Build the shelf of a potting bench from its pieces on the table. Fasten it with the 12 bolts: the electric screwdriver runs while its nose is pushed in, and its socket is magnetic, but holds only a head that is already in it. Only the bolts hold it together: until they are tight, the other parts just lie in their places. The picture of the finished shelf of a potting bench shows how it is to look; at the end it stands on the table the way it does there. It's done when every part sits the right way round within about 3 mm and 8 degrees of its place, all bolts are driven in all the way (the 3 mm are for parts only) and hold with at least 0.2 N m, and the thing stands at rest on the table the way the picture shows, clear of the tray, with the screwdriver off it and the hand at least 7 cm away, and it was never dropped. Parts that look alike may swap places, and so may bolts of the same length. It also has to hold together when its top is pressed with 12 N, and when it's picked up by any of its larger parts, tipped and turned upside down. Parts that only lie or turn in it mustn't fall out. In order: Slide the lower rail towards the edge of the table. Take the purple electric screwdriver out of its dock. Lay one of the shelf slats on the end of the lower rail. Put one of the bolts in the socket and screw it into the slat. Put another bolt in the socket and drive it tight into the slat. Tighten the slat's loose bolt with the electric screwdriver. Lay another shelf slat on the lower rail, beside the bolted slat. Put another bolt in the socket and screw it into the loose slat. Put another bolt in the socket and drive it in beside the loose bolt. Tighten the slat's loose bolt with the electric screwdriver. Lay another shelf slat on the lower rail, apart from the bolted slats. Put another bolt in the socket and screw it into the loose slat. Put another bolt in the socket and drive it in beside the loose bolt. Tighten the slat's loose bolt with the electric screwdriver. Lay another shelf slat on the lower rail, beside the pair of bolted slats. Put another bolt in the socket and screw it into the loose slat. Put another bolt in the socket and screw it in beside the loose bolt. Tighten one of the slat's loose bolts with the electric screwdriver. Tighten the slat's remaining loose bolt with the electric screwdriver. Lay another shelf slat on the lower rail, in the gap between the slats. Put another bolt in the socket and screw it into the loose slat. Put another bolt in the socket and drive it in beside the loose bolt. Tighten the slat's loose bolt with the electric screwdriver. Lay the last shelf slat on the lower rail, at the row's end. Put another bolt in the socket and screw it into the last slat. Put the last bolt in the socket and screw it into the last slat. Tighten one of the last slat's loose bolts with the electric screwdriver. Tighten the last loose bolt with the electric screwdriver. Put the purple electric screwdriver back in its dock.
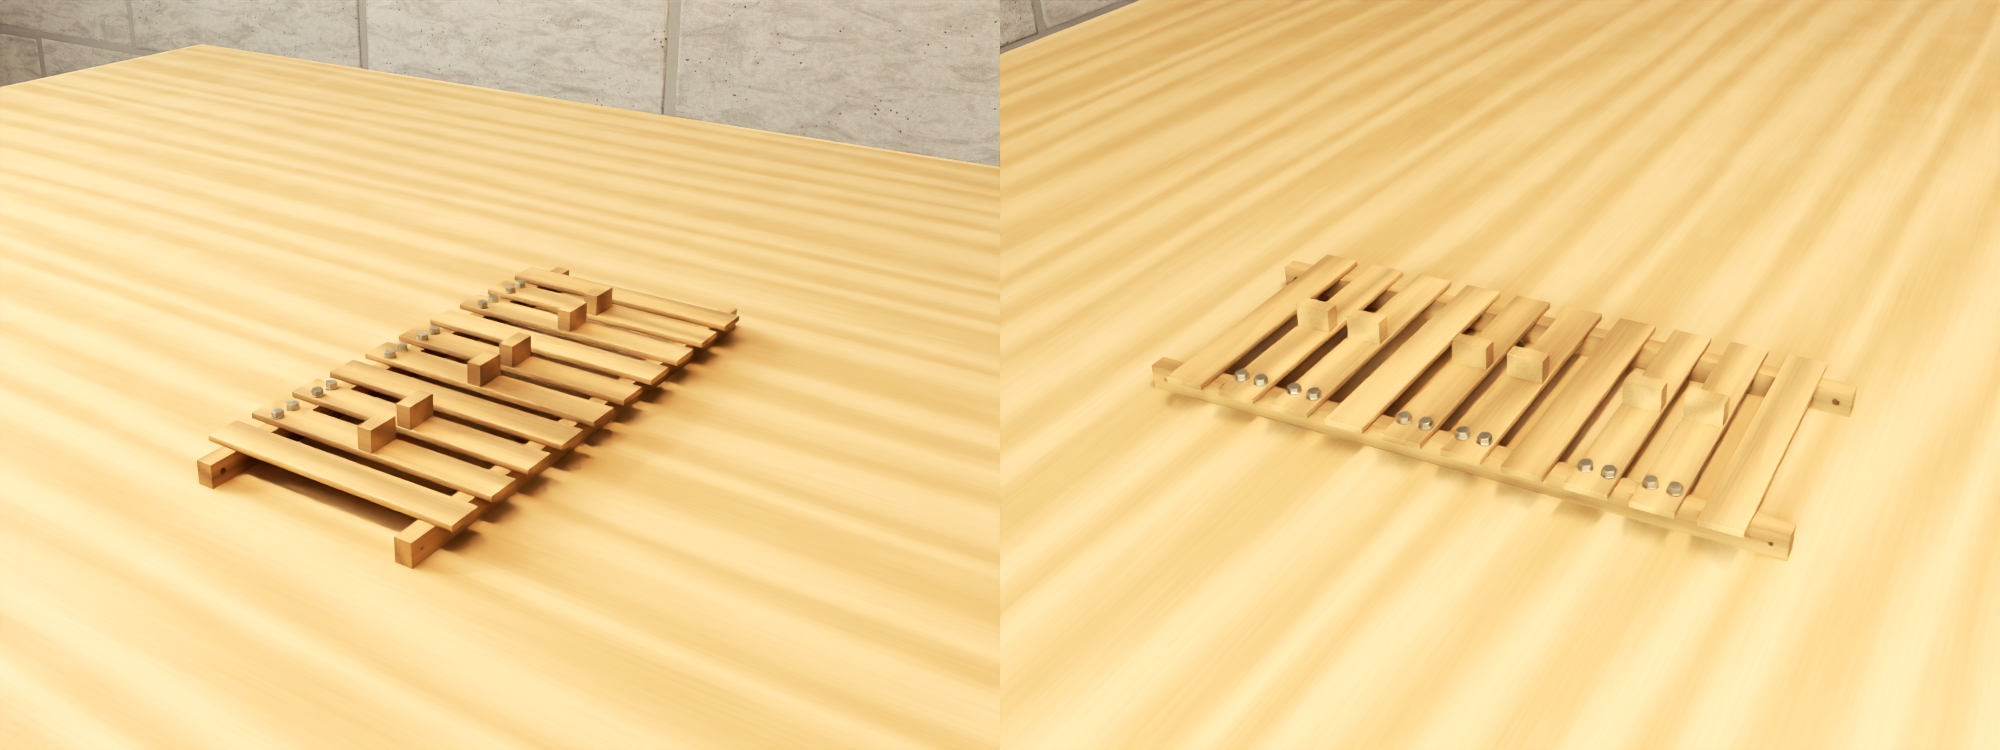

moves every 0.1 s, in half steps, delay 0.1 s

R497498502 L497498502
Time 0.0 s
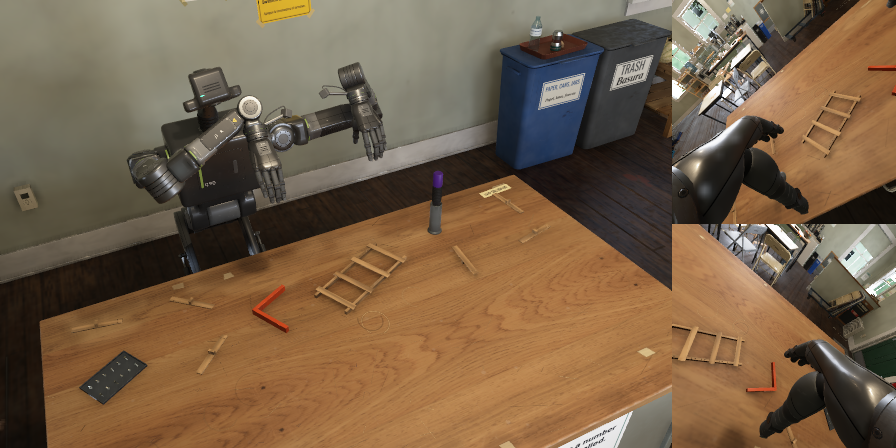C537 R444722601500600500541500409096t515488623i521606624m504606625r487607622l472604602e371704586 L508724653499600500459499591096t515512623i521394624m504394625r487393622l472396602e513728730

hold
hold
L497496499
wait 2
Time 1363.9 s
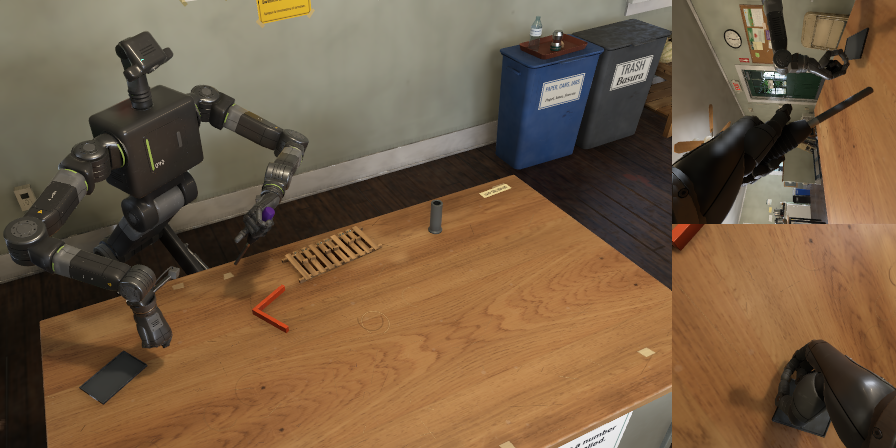C537 R362788525455581538561559448000t517540606i519552608m507545562r490543556l478542551e296715540 L439741559531557424575535556000t565404579i521471573m505473563r489475557l471455574e450737684

R522492529512462489500
R522490529511462487500
R521490527509462488500
R522490526508462486500
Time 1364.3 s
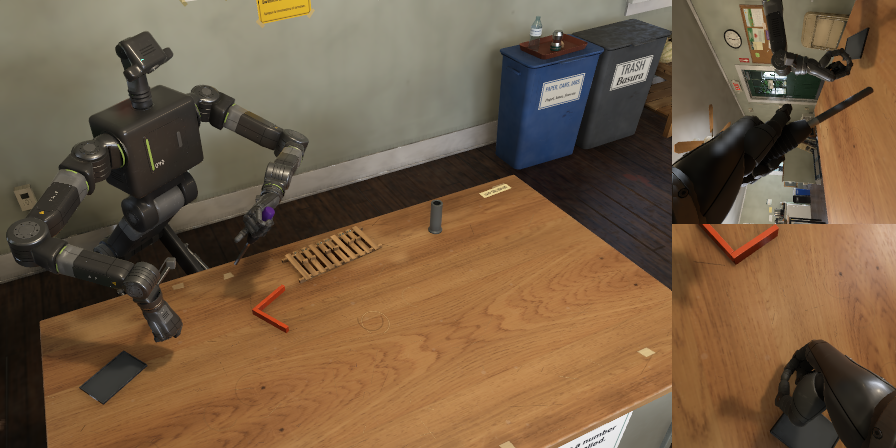C537 R366787530452582532577557470000t517540606i519552608m507545562r490543556l478542551e297716540 L439741559531557424575535556000t565404579i521471573m505473563r489475557l471455574e450736684

R523490528508462486500
R525488527508464486500
R524488525508464486500
R524490525507464484500
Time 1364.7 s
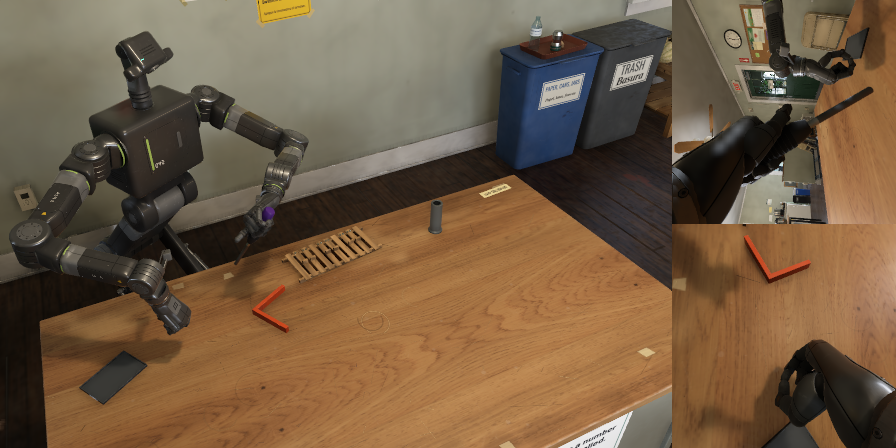C537 R371785534453585524586550494000t517540606i519552608m507545562r490543556l478542551e299717540 L439741559531557424575535556000t565404579i521471573m505473563r489475557l471455574e450736684

R523490528506464483500t502514493e509498499
R522490529503464482500i504484487
R522490529502464480500
R520494530502464480500
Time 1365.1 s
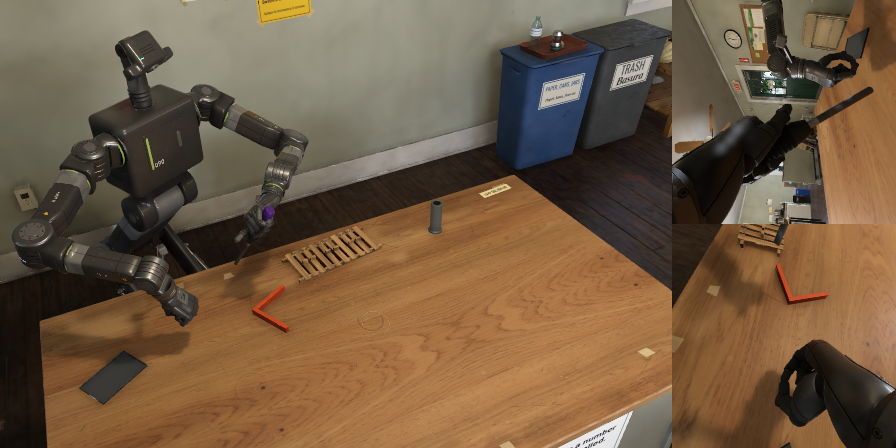C537 R376784539458589516590540518000t517540606i519552608m507545562r490543556l478542551e301717540 L439741559531557424575535556000t565404579i521471573m505473563r489475557l471455574e450736684

R521492527504466479500i504484486
R519492528504466479500
R517492529502466480500
R520492530501466478500
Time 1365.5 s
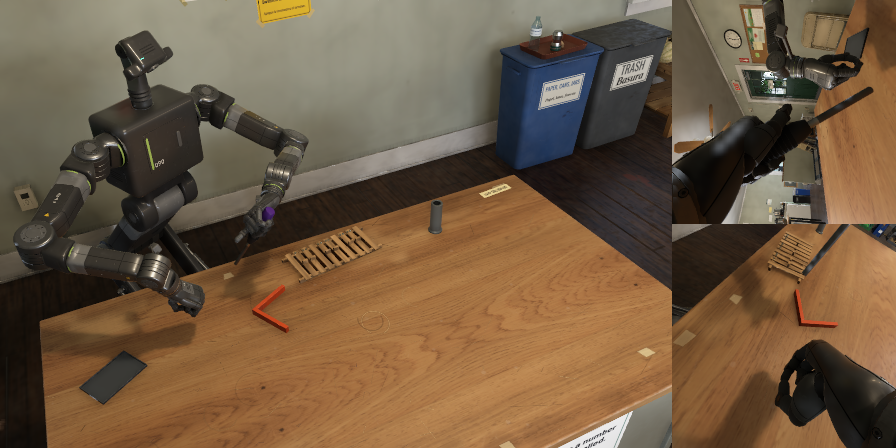C537 R380784544468594509588526540000t517540606i519552608m507545562r490543556l478542551e301719540 L439741559531557424575535556000t565404579i521471573m505473563r489475557l471455574e450736684

R521492527501466478500
R521492527500468477500
R522490526499468475500
R520490526499468475500
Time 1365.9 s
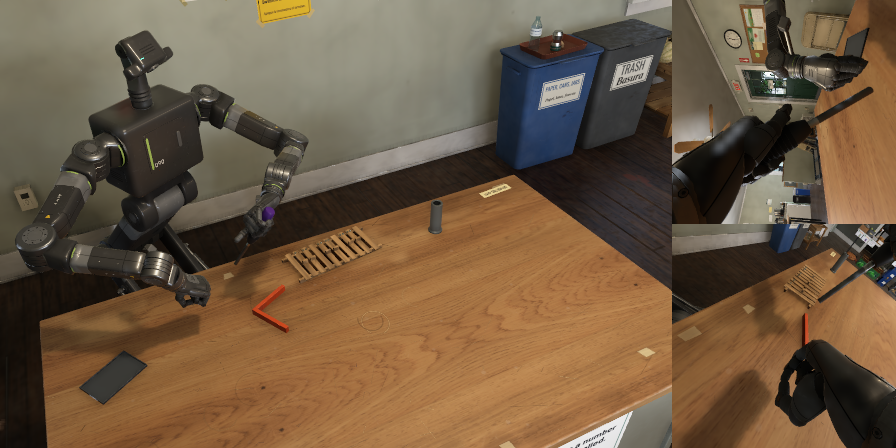C537 R385783548481598504579513559000t517540606i519552608m507545562r490543556l478542551e302720540 L439741559531557424575535556000t565404579i521471573m505473563r489475557l471455574e450736684

R519490524498468473500
R519492524498470473500
R520490526497470471500
R521492527497470471500e500504500
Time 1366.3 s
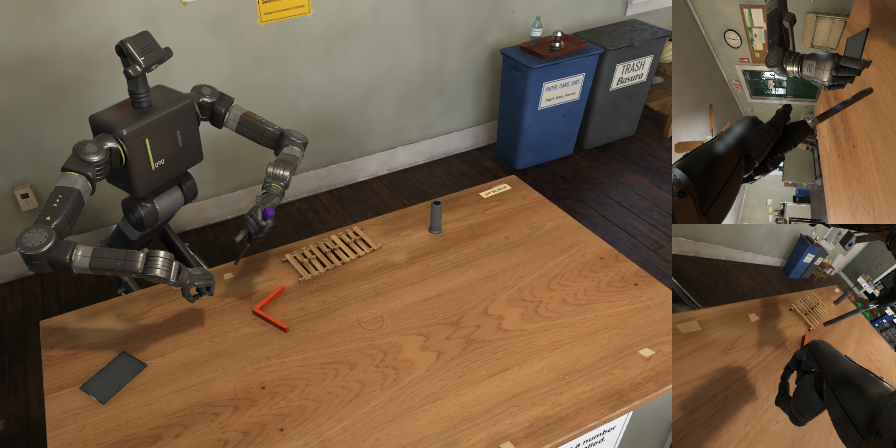C537 R390781552499600500566501575000t517540606i519552608m507545562r490543556l478542551e302722541 L439741559531557424575535556000t565404579i521471573m505473563r489475557l471455574e450736684

R518492527497470471500
R517492525496472472500
R518490527495474471500
R519492528495474471500
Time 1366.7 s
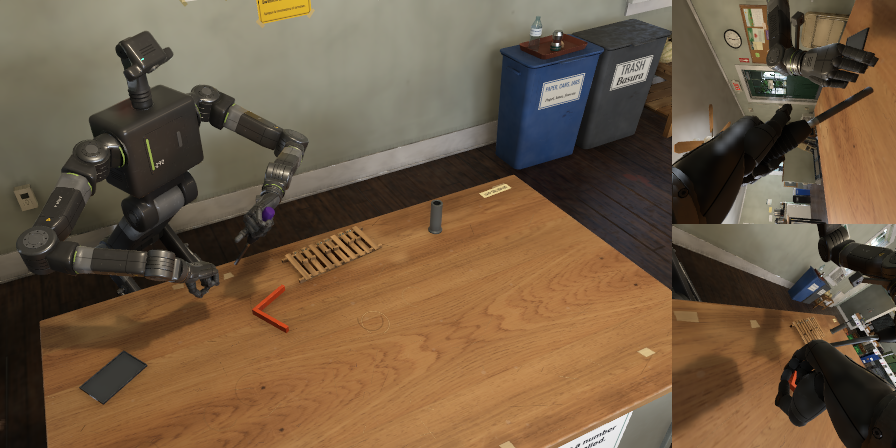C537 R395780557518598499549492587000t517540606i519552608m507545562r490543556l478542551e301723541 L439741559531557424575535556000t565404579i521471573m505473563r489475557l471455574e450736684

R517494529494474469500
R518494531494474469500
R519494528493476467500
R522494529493476467500t502513493
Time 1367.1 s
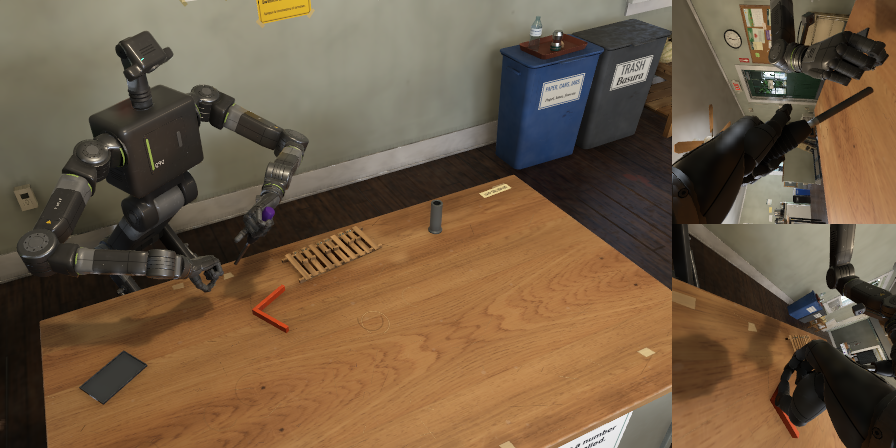C537 R399779563538592500531487594000t517540606i519552608m507545562r490543556l478542551e300726542 L439741559531557424575535556000t565404579i521471573m505473563r489475557l471455574e450736684

R523494528493478467500
R524494530493478467500i504484485
R523496528492478466500
R521496525492478466500
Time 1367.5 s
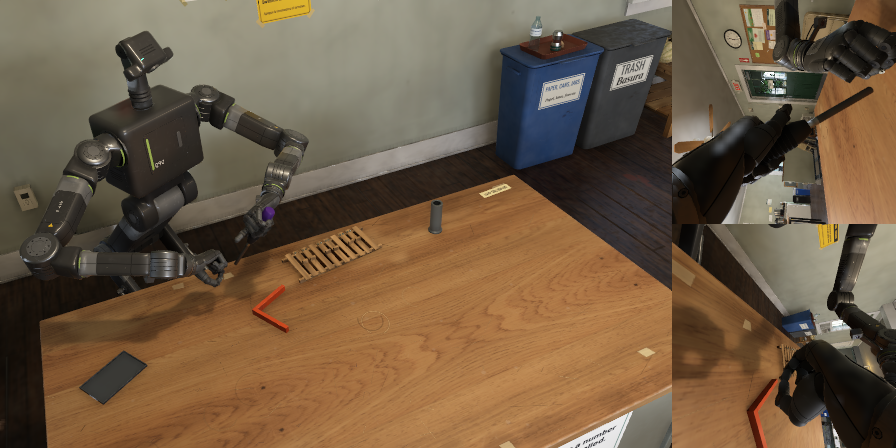C537 R405778568558582503513487598000t517540606i519552608m507545562r490543556l478542551e301730543 L439741559531557424575535556000t565404579i521471573m505473563r489475557l471455574e450736684

R518494522493480467500
R514494520493484472500e502512503 L495502503
R509496516495488480500 L490510503500502500500
R504498511496492489500 L484518505
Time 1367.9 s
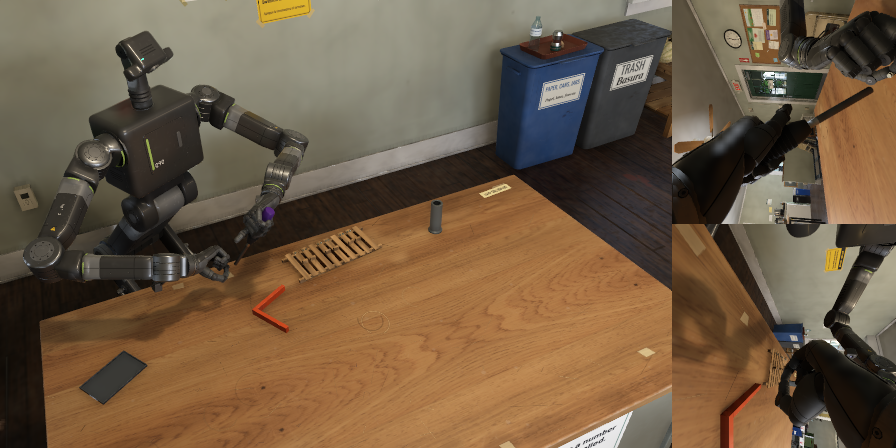C537 R409777572573568508498491600000t517540606i519552608m507545562r490543556l478542551e301734544 L439741559531557424575535556000t565404579i521471573m505473563r489475557l471455574e450737684

L482518506
L485514506503500501500
L491506505
hold
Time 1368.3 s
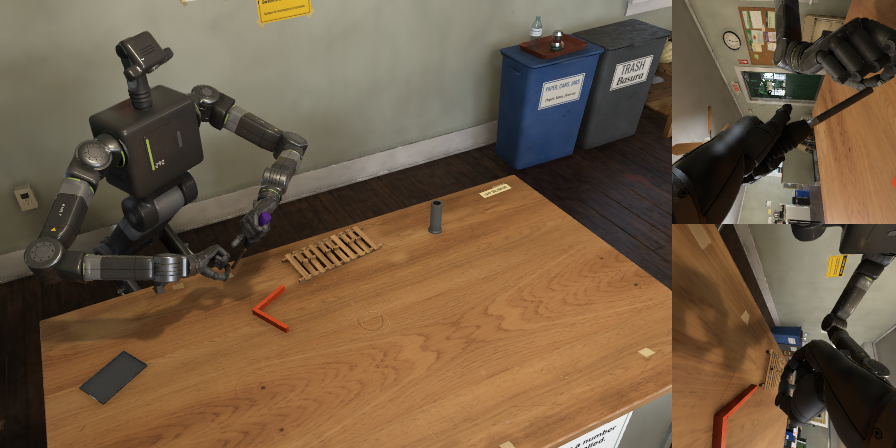C537 R409777573575566509495492600000t517540606i519552608m507545562r490543556l478542551e301734544 L436745560530557424576534556000t565404579i521471573m505473563r489475557l471455574e449739685

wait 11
Rt502513494
hold
hold
hold
hold
hold
hold
L494504506
Ri504483484 L488512507e499504503
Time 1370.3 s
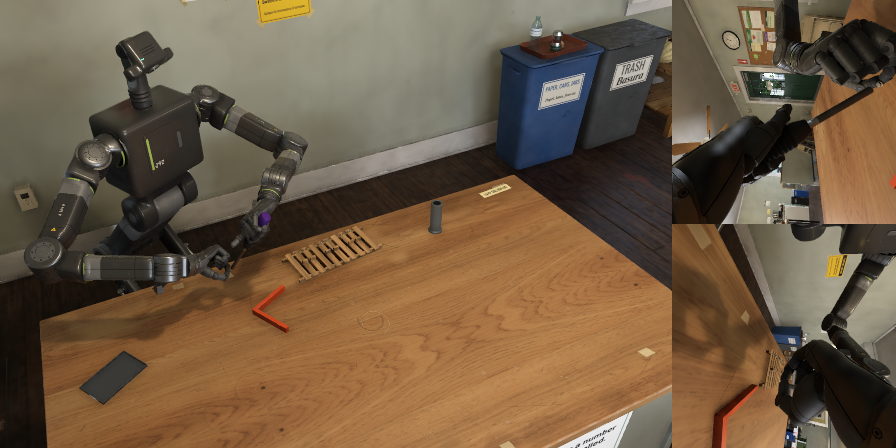C537 R409777573575566509495492600000t517540606i519552608m507545562r490543556l478542551e301734544 L436745560530558424576534556000t565404579i521471573m505473563r489475557l471455574e449739685

L487514505
R499496503 L492506502
L497500502
hold
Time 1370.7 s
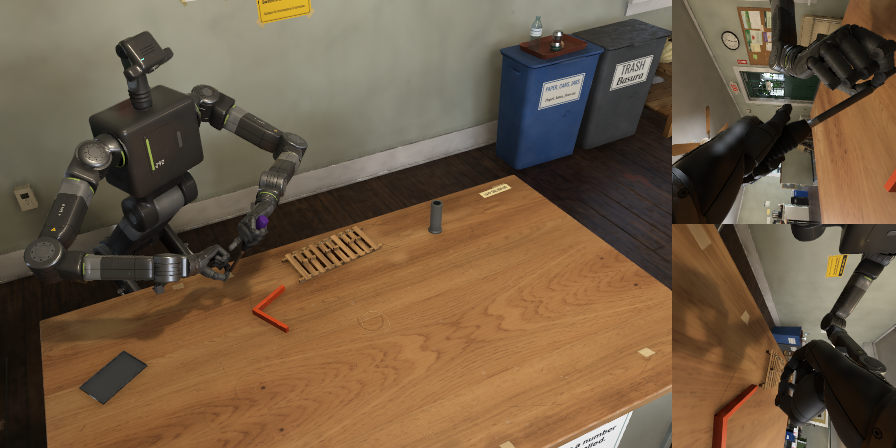C537 R409777573575566509495492600000t517540606i519552608m507545562r490543556l478542551e301734544 L434748560530558424576534556000t565404579i521471573m505473563r489475557l471455574e448740685

Rt502512494
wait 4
L499496505
hold
L497496502
L496496498
L497496495
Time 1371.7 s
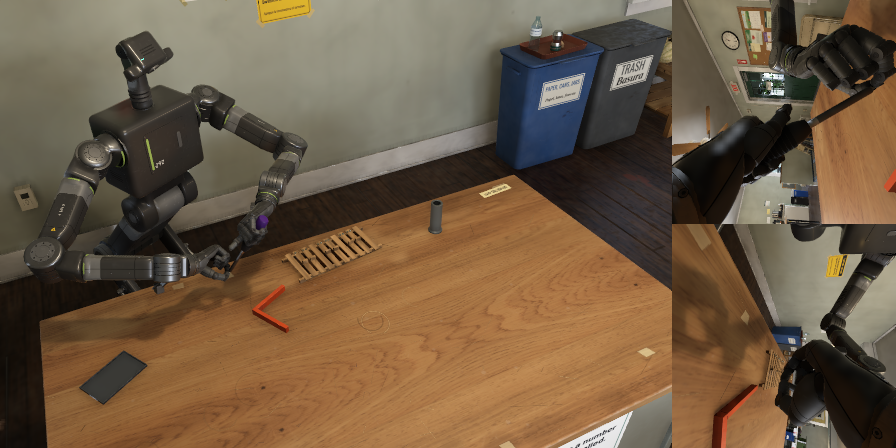C537 R409777573575566509495492600000t518540606i519552608m507545562r490543556l478542551e301734544 L434748560530558424575534556000t564404579i521471573m505473563r489475557l471455574e448740685

L500496496
hold
L503498501
L503498505
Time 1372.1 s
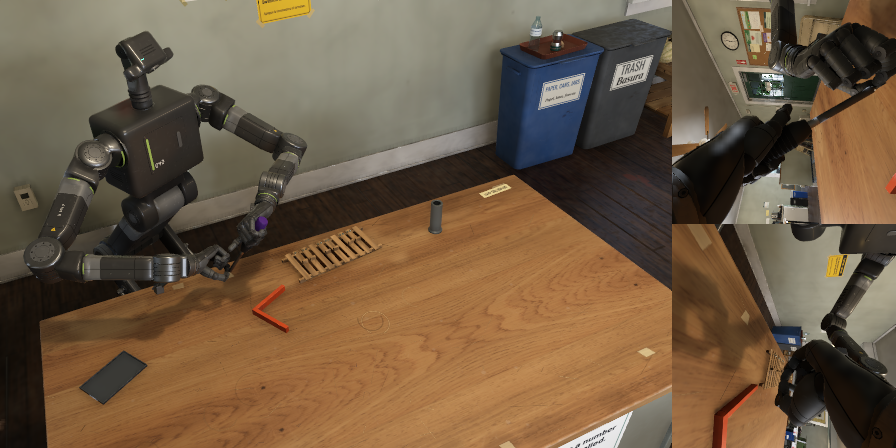C537 R409777572575566509495492600000t518540606i519552608m507545562r490543556l478542551e301734544 L434748559530558424576534556000t565404579i521471573m505473562r489475557l471455574e448740684

L502498508
L501496509
L500496507
L497494506
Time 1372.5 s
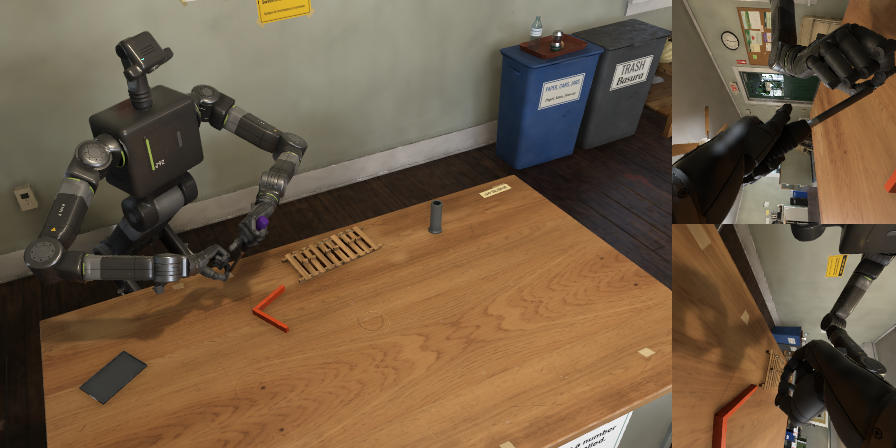C537 R409777573575566509495492600000t518540606i519552608m507545562r490543556l478542551e301734544 L434748560530558424576534556000t565404579i521471573m505473562r489475557l471455574e448740685

hold
L498496501
L499498498
Rt502512495 L498498497
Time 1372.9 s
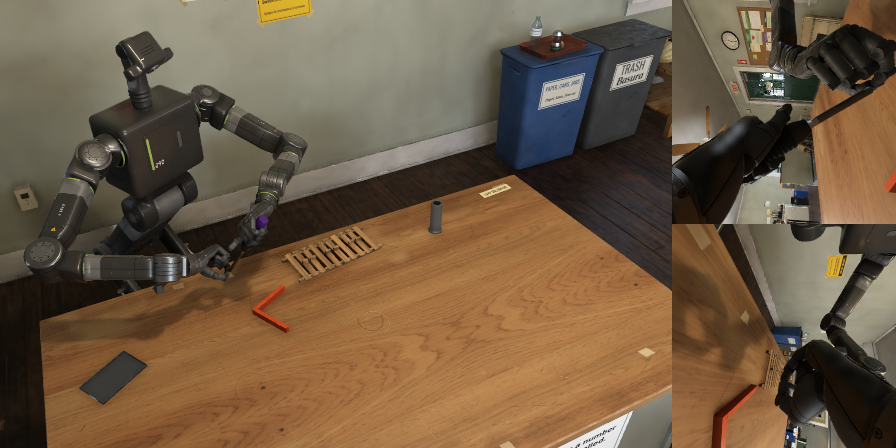C537 R409776573575566509495492600000t518540606i519552608m507545562r490543556l478542551e301734544 L434748560530558424576534556000t565404579i521471573m505473562r489475557l471455574e448740685

L499496498
L503496501
Rt502509496i504485485
Rt502507498i503488489m500500501r500500501l500500501 L501496506
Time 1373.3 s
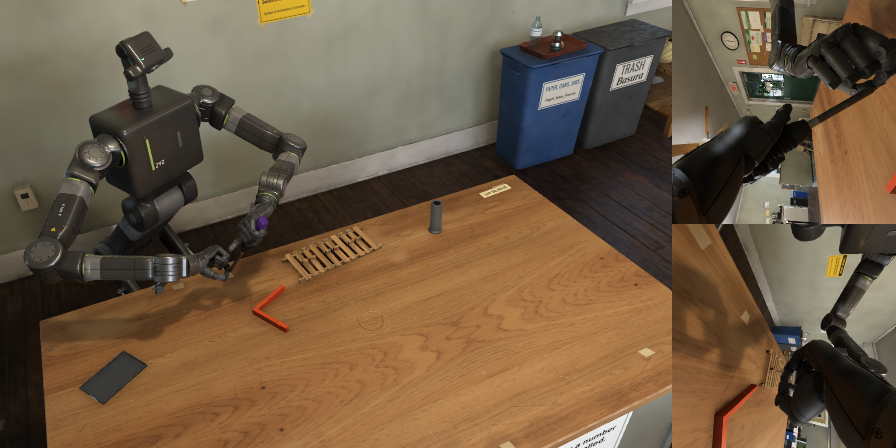C537 R409777572575566509495492600000t518540606i519552608m507545562r490543556l478542551e301734544 L434748559530558424576534556000t565404579i521471573m505473562r489475557l471455574e448740684

Rt501505499i502490492m500499502l500500502 L500496507
Rt501503499i502494495m500499503r500499502l500499502 L498496508
Rt500501499i501496496m500499504r500499503l501499503 L498494504
Rm500500504r500499503l501499503 L497494502
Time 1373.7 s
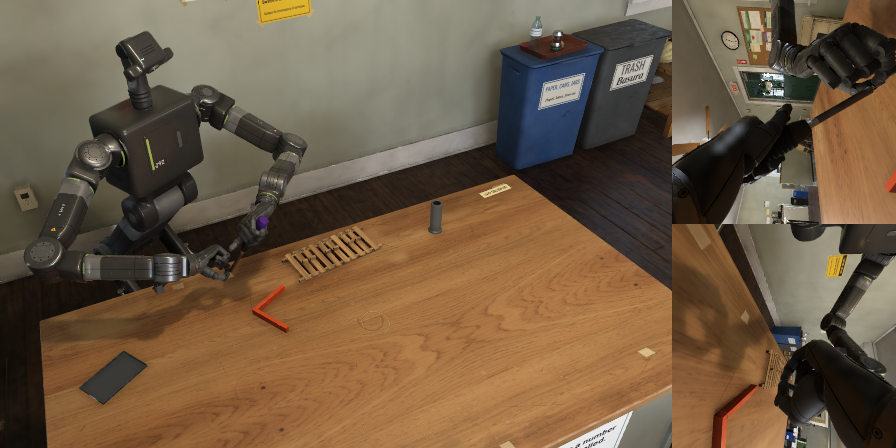C537 R409776573575566509495492600000t518539607i520552608m507544564r490542557l478541552e301734544 L434748560530558424576534556000t565404579i521471573m505473562r489475557l471455574e448740685

Rt500505497i499497499r500499503
Rt500506497i500496499
Rt501507497
Rt501506497i501495497
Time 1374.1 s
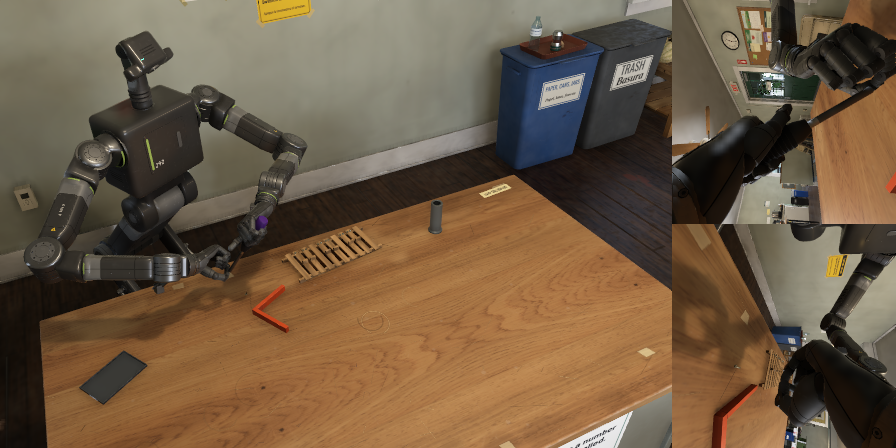C537 R409776573575566509495492600000t518540606i520550607m507544568r490541561l479540555e301734544 L434748559530558424576534556000t565404579i521471573m505473562r489475557l471455574e448740684

Rt501507496i501494496r500500499
Rt501508496i501493496
Rr500501499l500500499
Rt501509495i501492495m500500499
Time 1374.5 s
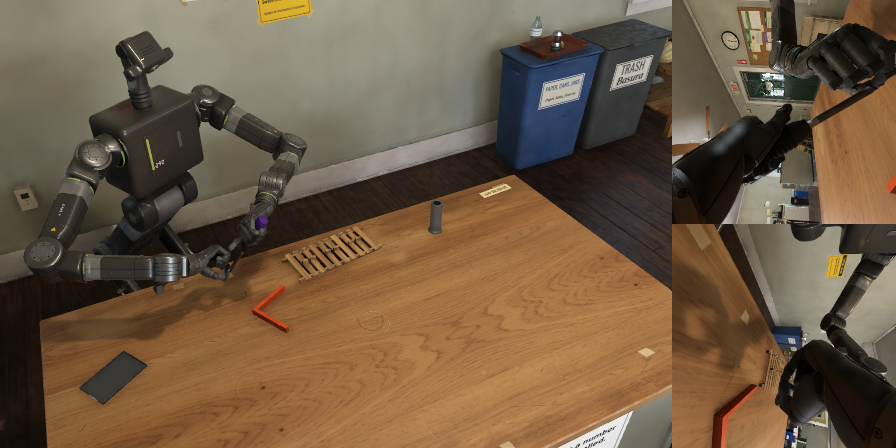C537 R409776573575566509495492600000t518540606i520550607m507544568r490541560l479540555e301734544 L434748559530558424576534556000t565404579i521471573m505473562r489475557l471455574e448740684

Rt501510494r500501499
Rt501508495
Rt502503498i500498498m499499502r500500502l500500502
Rt501495500i499507500m499500505r499500503l500499504
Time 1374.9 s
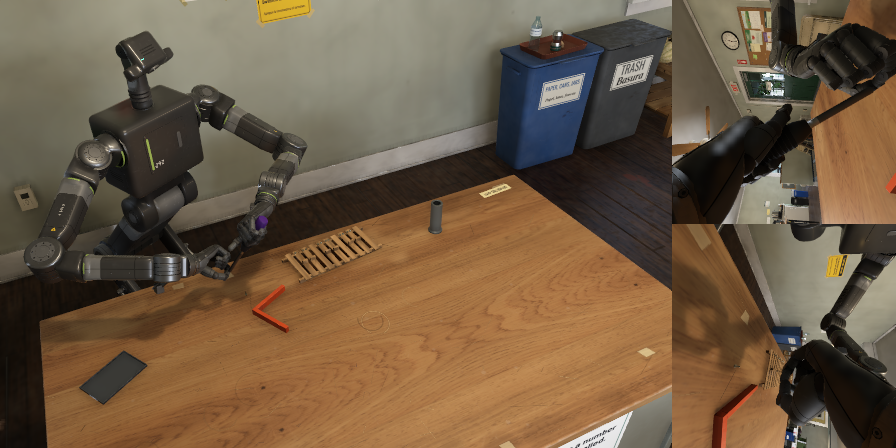C537 R409777573575566509495492600000t516541606i520550607m507544567r490542560l479540554e301734544 L434748559530558424576534556000t565404579i521471573m505473562r489475557l471455574e448740684

Rt501493501i499510501m500500506r500498506
Rt500493501m500500505r500498504l501499503
Ri499505501m500500502r500499503l500500502
Rm500500501
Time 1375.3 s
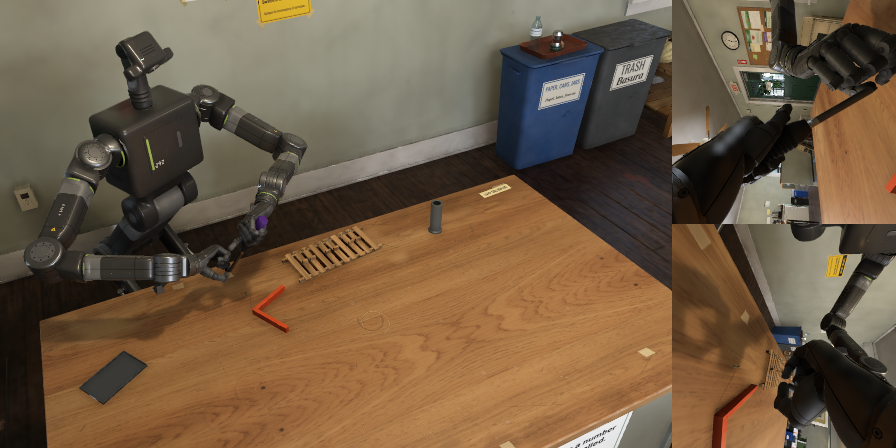C537 R409777573575566509495492600001t517535606i519559608m506544573r490540565l479539558e301734544 L434748559530558424576534556000t565404579i521471573m505473563r489475557l471455574e448740684

Rl500500501
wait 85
R497500502 L499492503
R490506503 L504484502
R485506502 L510472506
